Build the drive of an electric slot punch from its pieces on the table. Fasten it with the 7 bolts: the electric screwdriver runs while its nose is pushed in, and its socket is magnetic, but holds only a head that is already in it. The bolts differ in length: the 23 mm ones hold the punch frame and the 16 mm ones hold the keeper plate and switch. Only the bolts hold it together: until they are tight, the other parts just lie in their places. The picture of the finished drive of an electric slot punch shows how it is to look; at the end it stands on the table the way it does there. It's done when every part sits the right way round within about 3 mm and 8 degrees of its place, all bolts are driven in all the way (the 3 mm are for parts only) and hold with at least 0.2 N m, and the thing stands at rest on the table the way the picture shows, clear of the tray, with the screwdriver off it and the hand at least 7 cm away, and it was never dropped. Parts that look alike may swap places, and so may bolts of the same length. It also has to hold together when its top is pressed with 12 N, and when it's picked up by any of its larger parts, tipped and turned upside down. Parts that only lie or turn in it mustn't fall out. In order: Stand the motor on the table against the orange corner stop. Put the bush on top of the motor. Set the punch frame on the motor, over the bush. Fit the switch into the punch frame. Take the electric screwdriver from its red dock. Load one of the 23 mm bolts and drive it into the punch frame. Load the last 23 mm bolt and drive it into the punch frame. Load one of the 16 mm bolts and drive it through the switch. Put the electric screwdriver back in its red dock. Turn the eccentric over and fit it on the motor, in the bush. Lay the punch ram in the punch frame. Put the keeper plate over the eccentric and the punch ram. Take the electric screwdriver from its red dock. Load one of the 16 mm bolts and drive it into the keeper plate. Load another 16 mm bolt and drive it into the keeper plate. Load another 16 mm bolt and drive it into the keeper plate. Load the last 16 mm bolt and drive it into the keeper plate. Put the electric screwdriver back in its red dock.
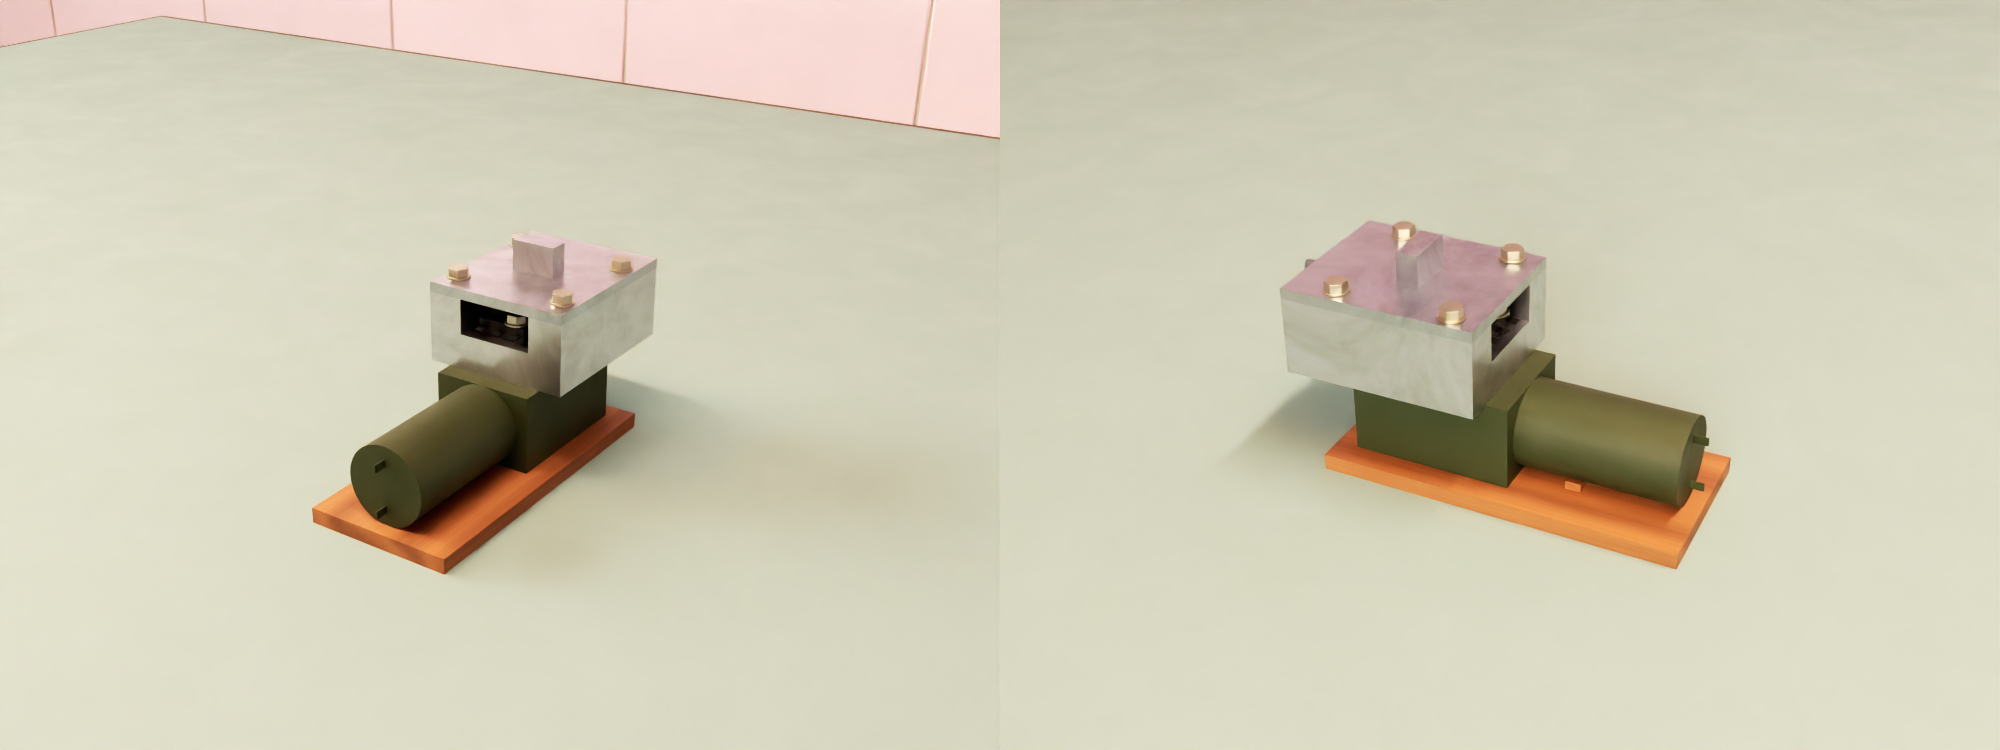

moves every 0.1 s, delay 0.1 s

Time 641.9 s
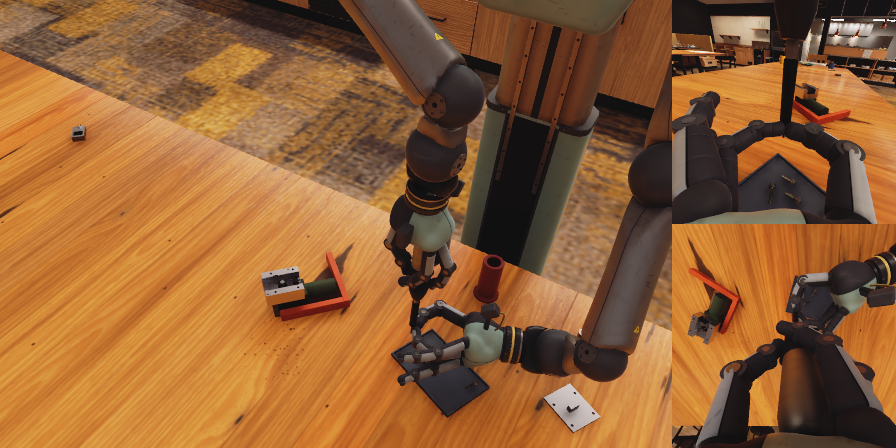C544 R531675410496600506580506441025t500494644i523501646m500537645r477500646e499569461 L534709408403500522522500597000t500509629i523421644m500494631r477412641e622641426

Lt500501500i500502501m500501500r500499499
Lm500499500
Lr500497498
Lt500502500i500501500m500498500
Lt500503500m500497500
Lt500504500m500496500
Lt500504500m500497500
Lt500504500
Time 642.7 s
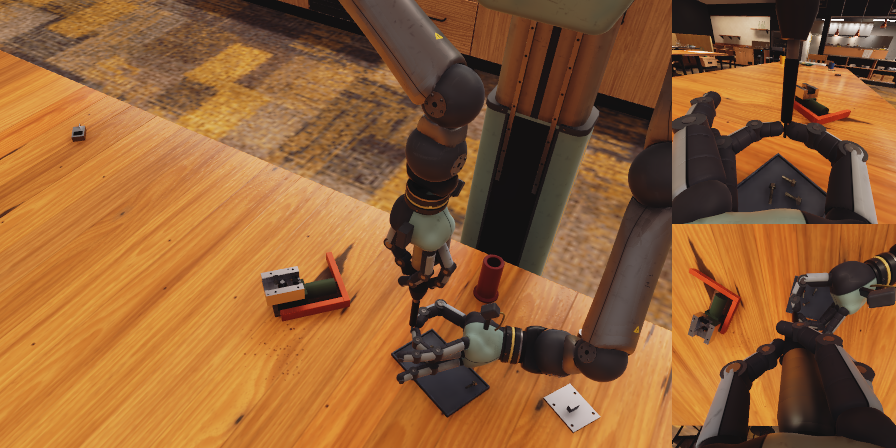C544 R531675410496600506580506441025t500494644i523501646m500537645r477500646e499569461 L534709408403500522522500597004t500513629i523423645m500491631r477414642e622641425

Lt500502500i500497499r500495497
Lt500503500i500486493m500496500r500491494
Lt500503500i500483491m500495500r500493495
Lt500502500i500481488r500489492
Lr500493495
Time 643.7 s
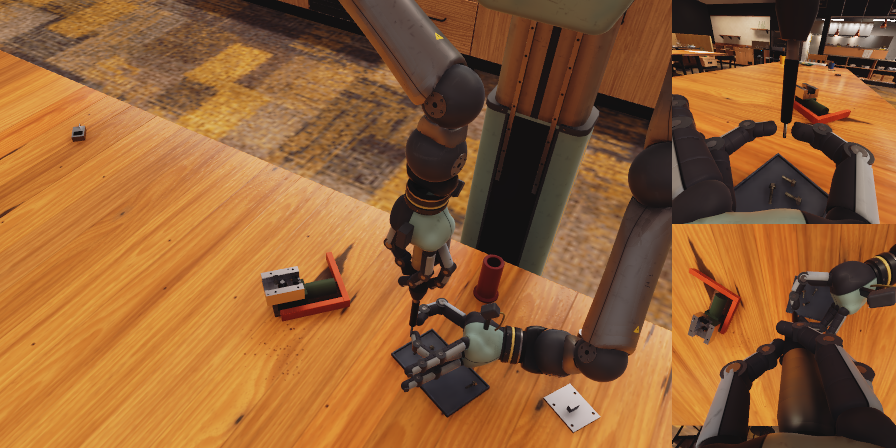C544 R531676410496600506580507441025t500494644i523501646m500537645r477500646e499569461 L534709408403500522522500597015t500517629i523398630m500485631r477400631e622641425

hold
hold
hold
hold
hold
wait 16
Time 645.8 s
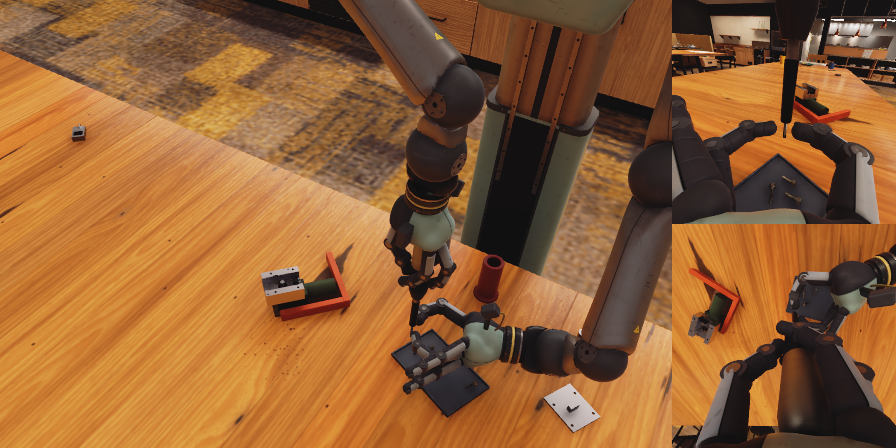C544 R531676410496600506580507441025t500494644i523501646m500537645r477500646e499569461 L534709408403501522522500597015t500517629i523397629m500485631r477398630e622641425

hold
hold
hold
hold
hold
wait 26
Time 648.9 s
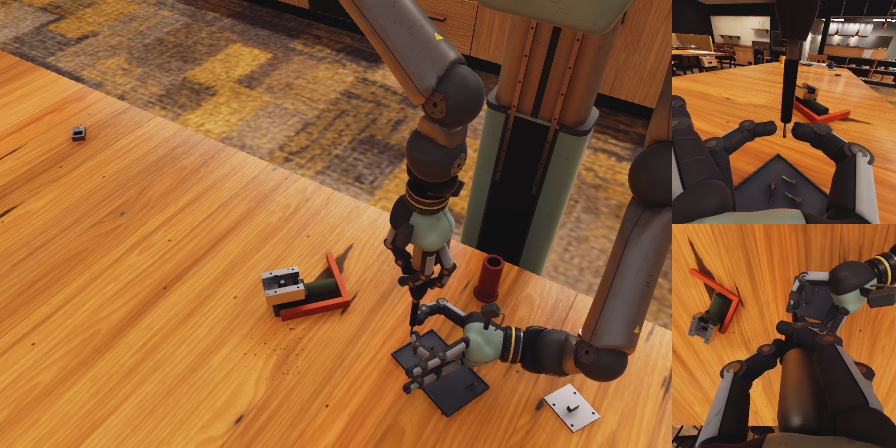C544 R531676410496600506580507441025t500494644i523501646m500537645r477500646e499569461 L534709408403501522522500597015t500517629i523397629m500485631r477398630e622641425

hold
hold
hold
hold
hold
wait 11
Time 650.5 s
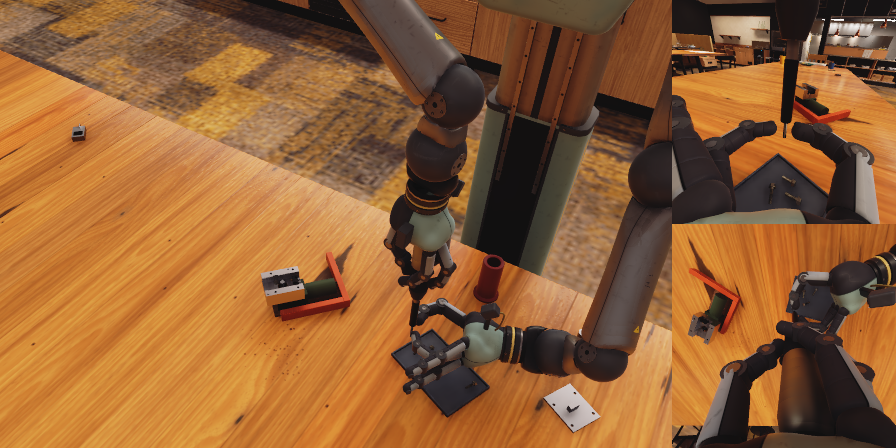C544 R531676410496600506580507441025t500494644i523501646m500537645r477500646e499569461 L534709408403501522522500597015t500517629i523397629m500485631r477398630e622641425

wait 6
R500497502 L501498502
R500496501 L504498502
R500493501 L508498501
R499490502 L512497499
R495489504 L515494498
R490490507 L516490498e510500497
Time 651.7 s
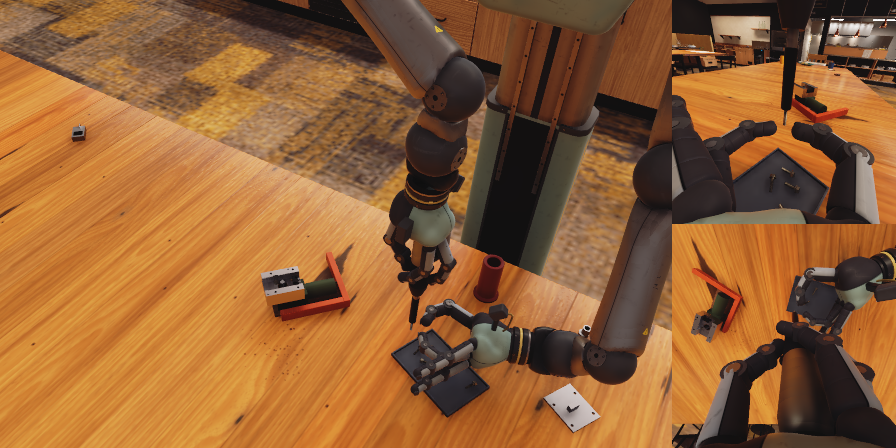C544 R530672411496600506580507441025t500494644i523501646m500537645r477500646e497567462 L539708407403501522522499597015t500517629i523397629m500485631r477398630e624641425

R487491509 L516487498e514503501
R486493509i500499500 L512484502501501501500e523514516
R486496509 L512484501500501501500e531524532
R486498510 L514485498499500500500
R486498510 L513485498499499500500
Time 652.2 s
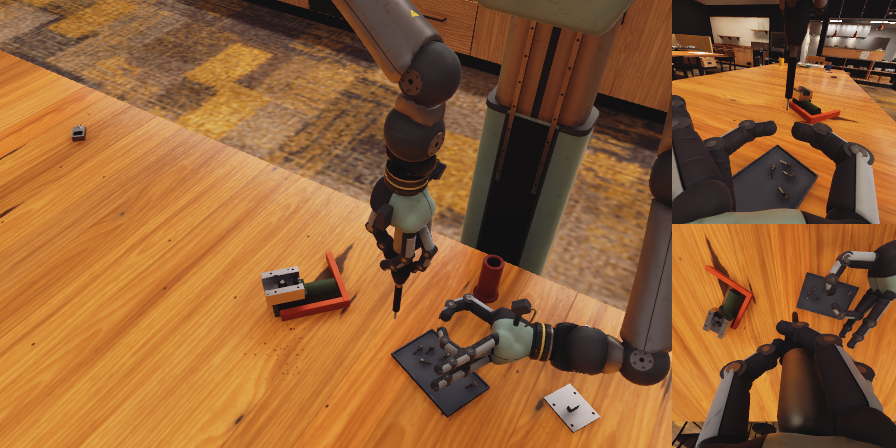C544 R523670415496600505580506441025t500494644i523501646m500537645r477500646e490565467 L546702405403501523523499597015t500517629i523397629m500485631r477398630e637649435

R485498509 L511484499e516506515
R476499514 L515479498e525505515
R465500521 L520470497e534504516
R459501526 L521468499e533502514
R458500527 L517471500e526499508
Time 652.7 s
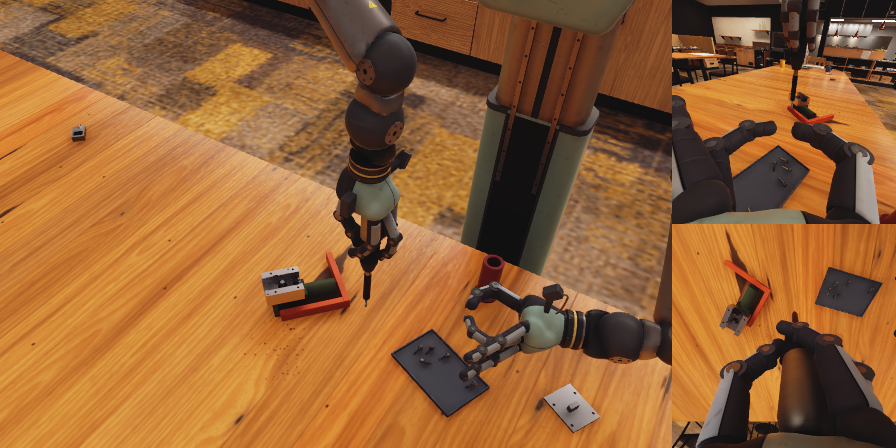C544 R507671423496600506580506441025t500494644i523501646m500537645r477500646e479564477 L555690403403501522522500597015t500517629i523397629m500485631r477398630e652652446

R458500526 L512480499
R460501524 L507488499e510498498
R463502522i500498499 L503494499
R467503521e486498522 L502497500
R474503518
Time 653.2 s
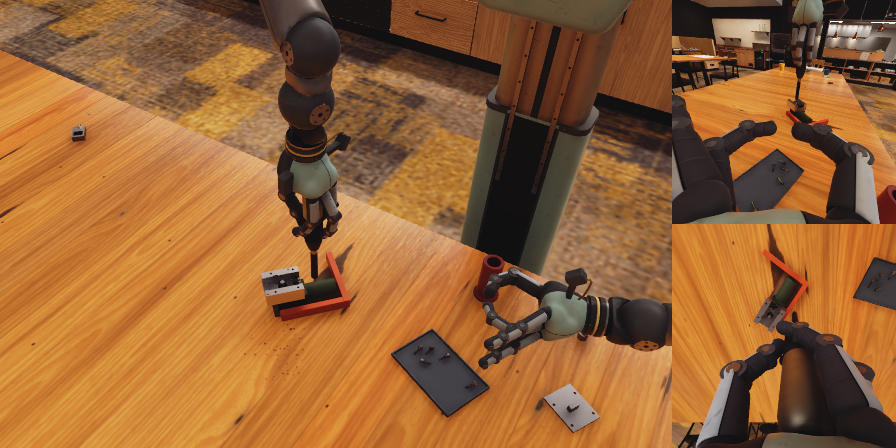C544 R486673436496600505580506441025t500494644i523501646m500537645r477500646e468563492 L559684403402501522522500598015t500517629i523397629m500485631r477398630e658652447

R482503514i500499499
R490503509
R496503504
R499501501
Ri500499500
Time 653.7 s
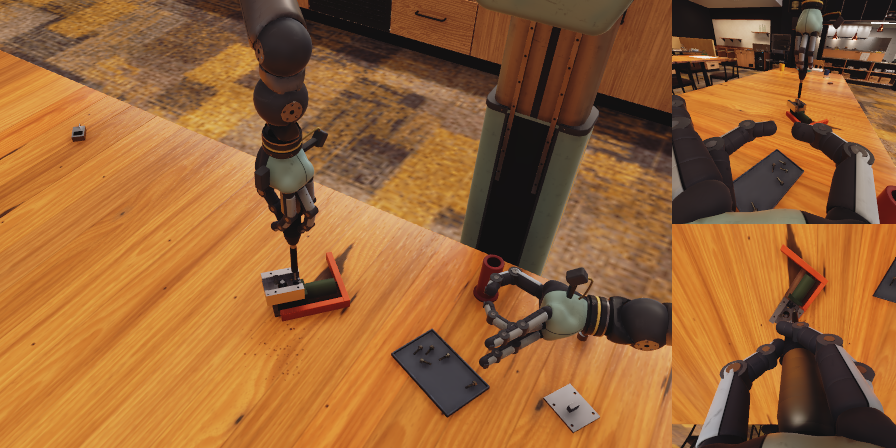C544 R480675439496600505580506441025t500494644i523501646m500537645r477500646e465564496 L559684403402500522522500598015t500517629i523397629m500485631r477398630e658652447

hold
hold
hold
hold
hold
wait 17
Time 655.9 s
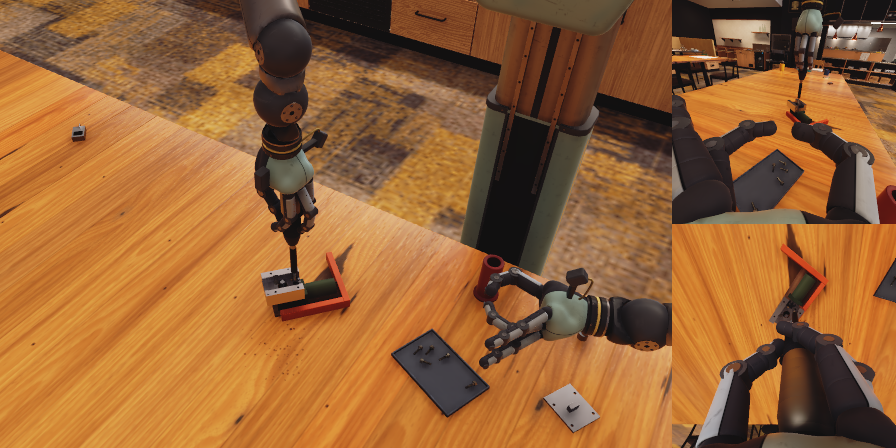C544 R480675439496600505580506441025t500494644i523501646m500537645r477500646e465564496 L559684403402500522522500598015t500517629i523397629m500485631r477398630e658652447

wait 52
Ri500498499
hold
hold
hold
hold
hold
hold
hold
hold
hold
hold
hold
Ri500499500
hold
hold
hold
Ri500498499
hold
hold
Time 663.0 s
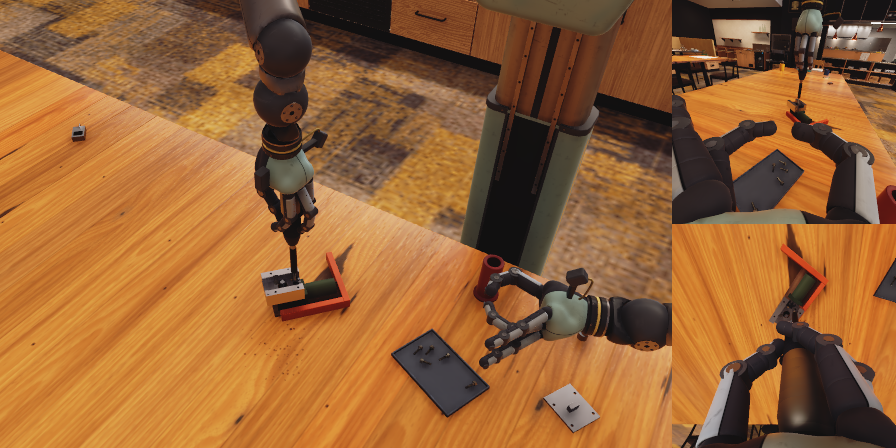C544 R480675439496600505580506441025t500494644i523501646m500537645r477500646e465564496 L559684403402500522522500598015t500517629i523397629m500485631r477398630e658652447

hold
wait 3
R501500501
R501503502
R501506502499500499500
R501507502
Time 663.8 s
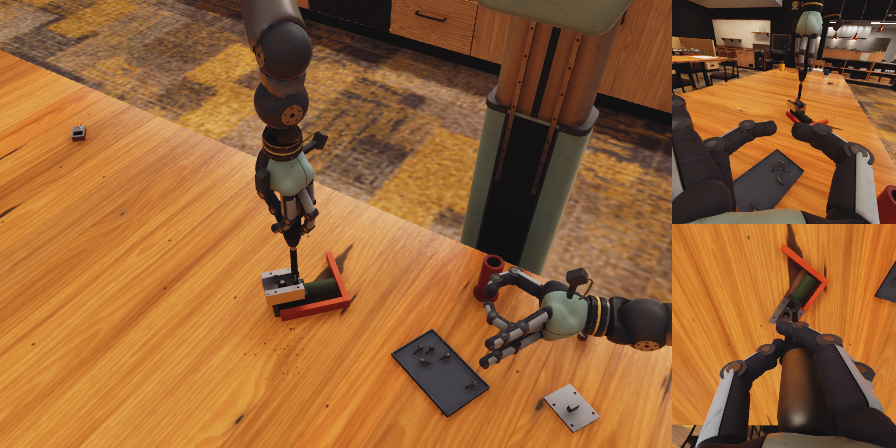C544 R480677440497600505580506441025t500494644i523501646m500537645r477500646e465565496 L559684403402500522522500598015t500517629i523397629m500485631r477398630e658652447

R500506502499500500500 L500499501
R500503501
R500501501
R501499501
R501498501
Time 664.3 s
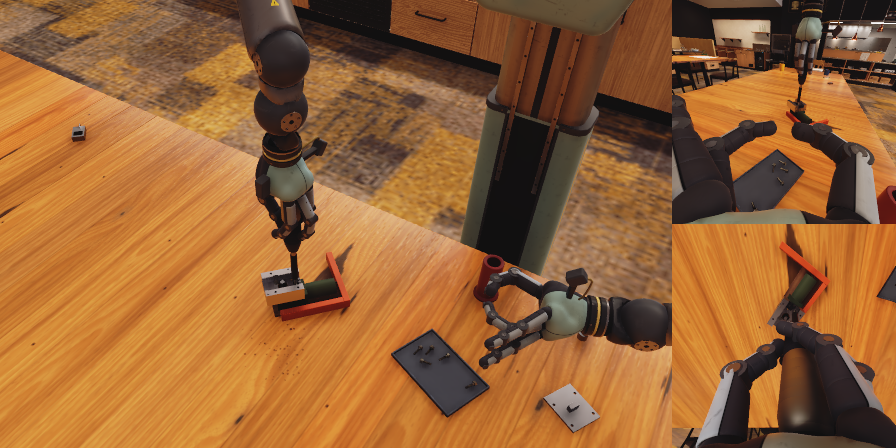C544 R480679440497600504580505441025t500494644i523501646m500537645r477500646e465567496 L559684403402500522522500598015t500517629i523397629m500485631r477398630e658652447

hold
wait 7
R502499502
R503499503
R503498503
R502498503
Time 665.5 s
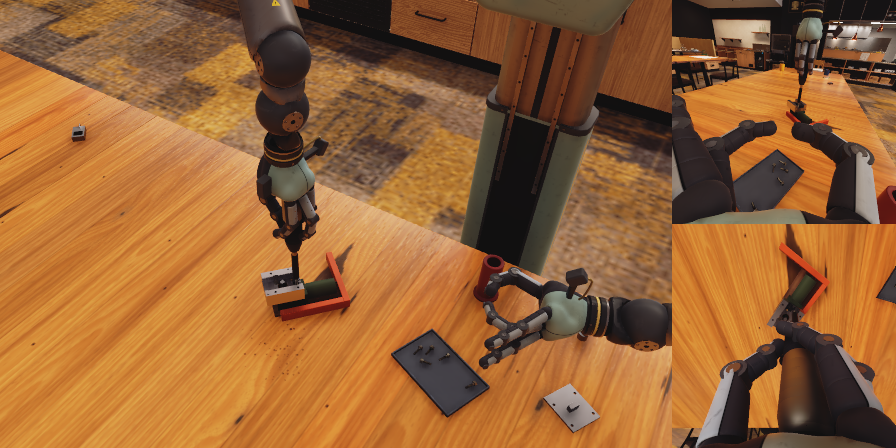C544 R481679440497600504580505441025t500494644i523501646m500537645r477500646e465567496 L559684403402500522522500598015t500517629i523397629m500485631r477398630e658652447

hold
R501499502
hold
hold
R500498499
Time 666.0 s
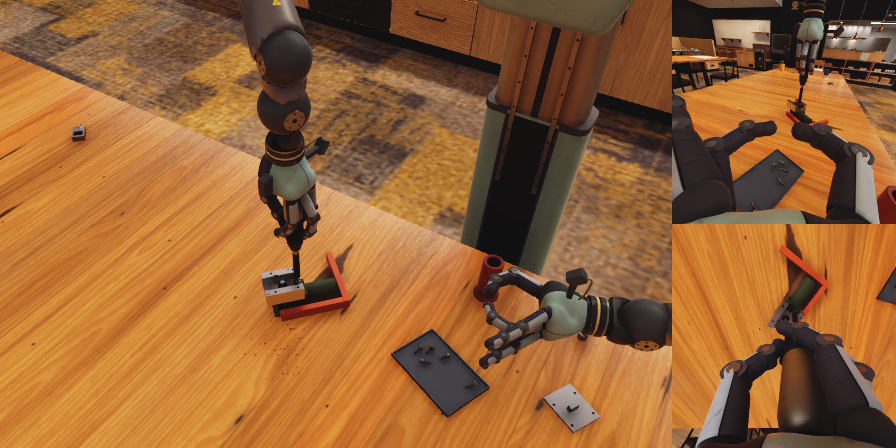C544 R481680441497600504580505441025t500494644i523501646m500537645r477500646e465567497 L559684403402500522522500598015t500517629i523397629m500485631r477398630e658652447

R499498498
R499498497
hold
hold
hold
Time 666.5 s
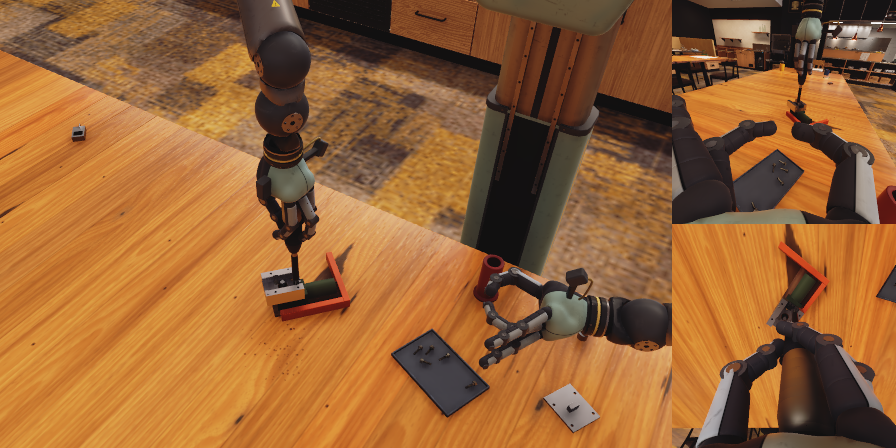C544 R481680439497600504580505441025t500494644i523501646m500537645r477500646e465567496 L559684403402500522522500598015t500517629i523397629m500485631r477398630e658652447

hold
hold
hold
hold
hold
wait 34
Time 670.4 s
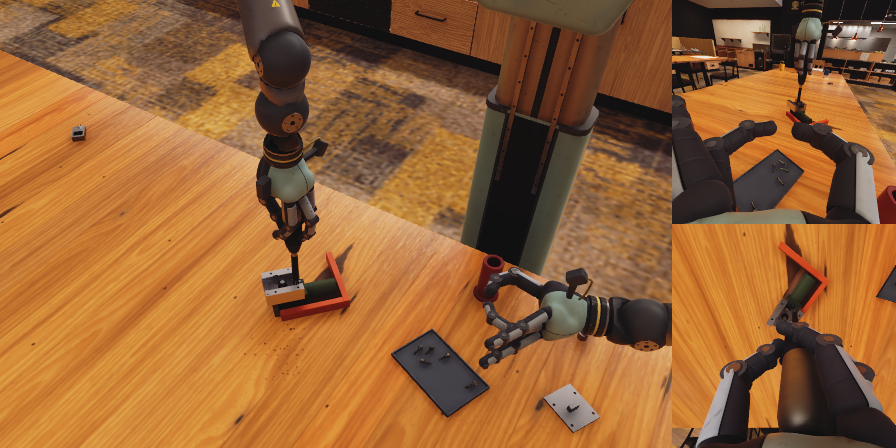C544 R481680439497600504580505441025t500494644i523501646m500537645r477500646e465567496 L559684403402500522522500598015t500517629i523397629m500485631r477398630e658652447

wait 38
R500498501
R500499501
R500500501
hold
R501499501
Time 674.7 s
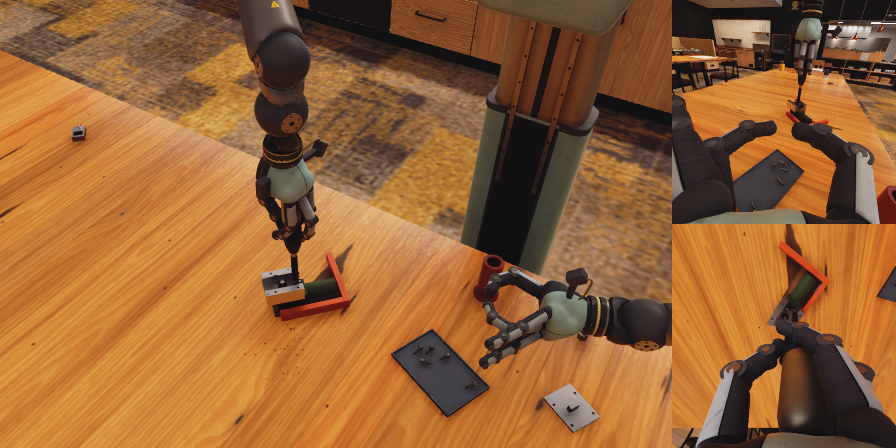C544 R480680439497600504580505441025t500494644i523501646m500537645r477500646e465567496 L559684403402500522522500598015t500517629i523397629m500485631r477398630e658652447

hold
R501498502
R500498502
R499498501
R499499500
R501499500
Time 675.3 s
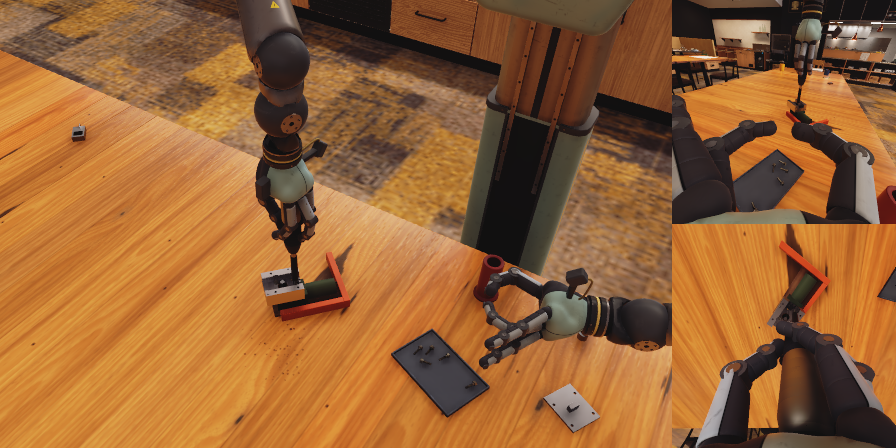C544 R480680440497600504580505441025t500494644i523501646m500537645r477500646e465567496 L559684403402500522522500598015t500517629i523397629m500485631r477398630e658652447

hold
R502498501
hold
R501498502
R500499502
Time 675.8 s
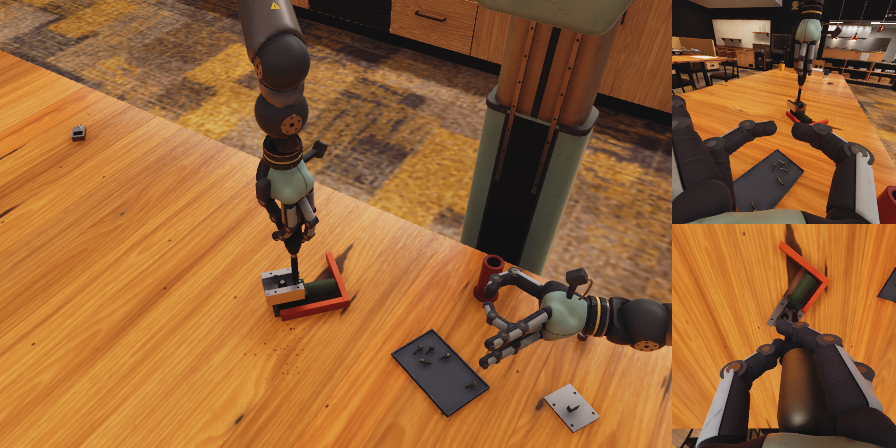C544 R480680439497600504580505441025t500494644i523501646m500537645r477500646e465567496 L559684403402500522522500598015t500517629i523397629m500485631r477398630e658652447

R500501502
R501502502
R501502501
R501502501
R500502500e502500495
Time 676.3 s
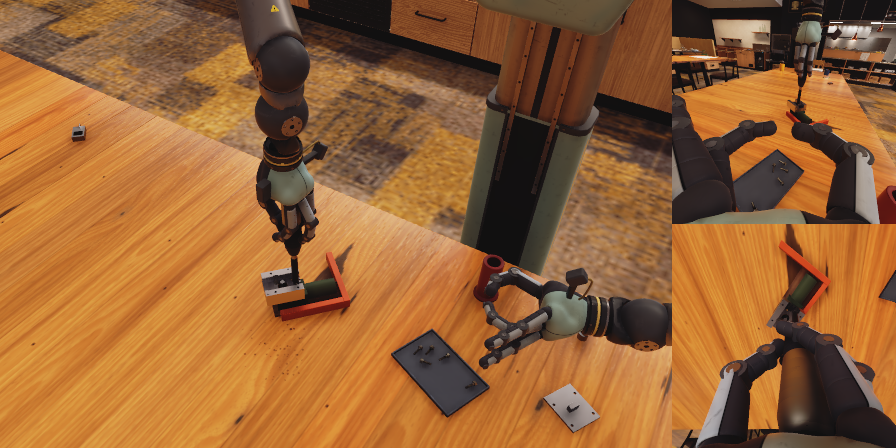C544 R480682440497600504580505441025t500494644i523501646m500537645r477500646e465569496 L559684403402500522522500598015t500517629i523397629m500485631r477398630e658652447

R500502500 Le499497496
R500502500e502501496
R501503502 Le500505500
R501501500
hold
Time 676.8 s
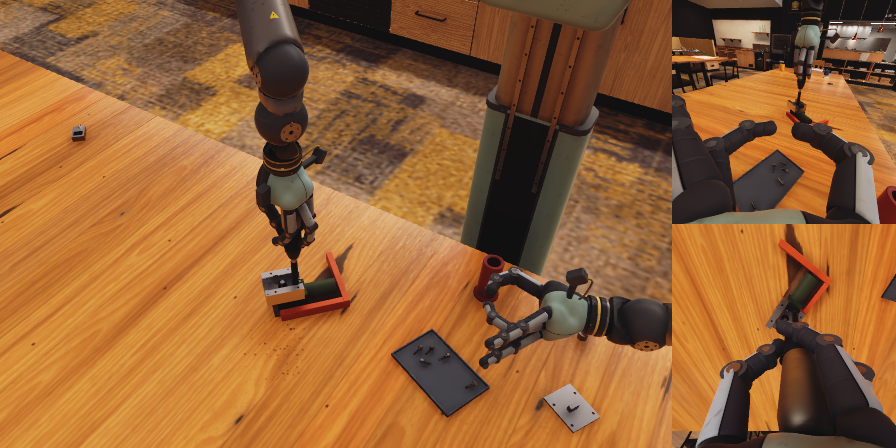C544 R480684439497600504580505441025t500494644i523501646m500537645r477500646e465570495 L559684403403500522522500598015t500517629i523397629m500485631r477398630e658652447

R500498501 L500499501
hold
R501499501
hold
hold
L501499501
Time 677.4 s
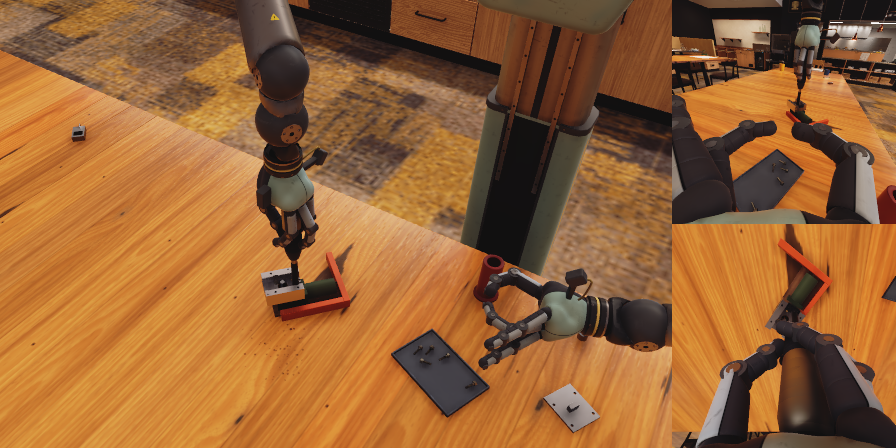C544 R480684439497600504580505441025t500494644i523501646m500537645r477500646e465570495 L559684403402500522522500598015t500517629i523397629m500485631r477398630e658652447

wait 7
R500500501
R500501501
R500503501
R501504501
R501505501
R500505502
R500505502
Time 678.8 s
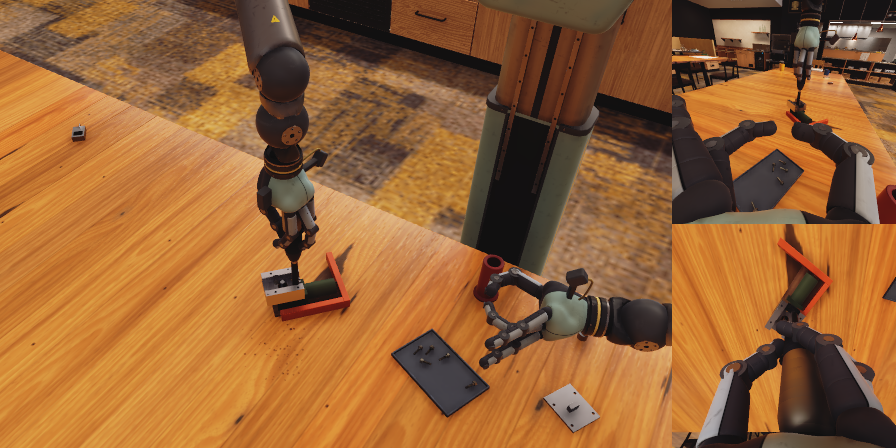C544 R480685439497600504580505441025t500494644i523501646m500537645r477500646e466571495 L559684403402500522522500598015t500517629i523397629m500485631r477398630e658652447

hold
Rt500518490
R500504501
hold
Ri500499500
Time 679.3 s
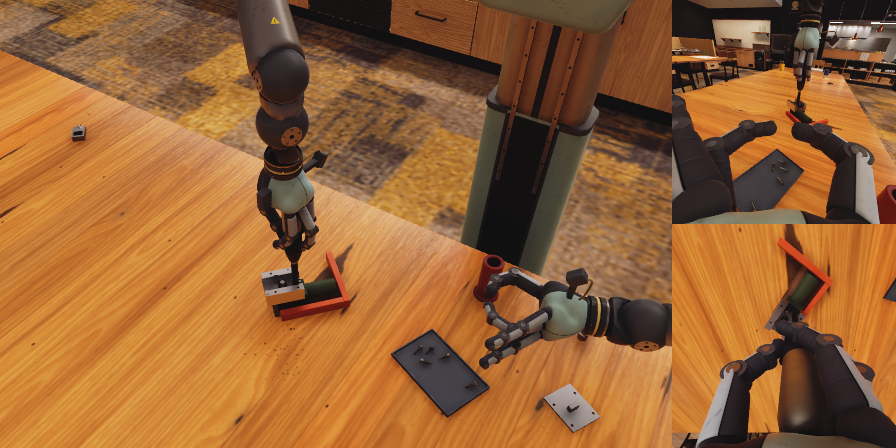C544 R480685439497600504580505441025t500494644i523500646m500537645r477500646e466571494 L559684403402500522522500598015t500517629i523397629m500485631r477398630e658652447

hold
hold
Ri500499499r500501500
hold
R500504501
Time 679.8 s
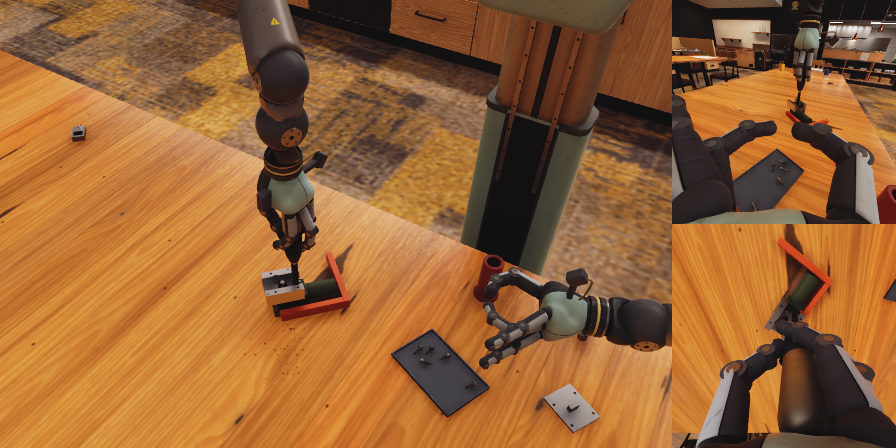C544 R480686439497600504580505441025t500494644i523501646m500537645r477500645e466571494 L559684403402500522522500598015t500517629i523397629m500485631r477398630e658652447

hold
hold
hold
hold
hold
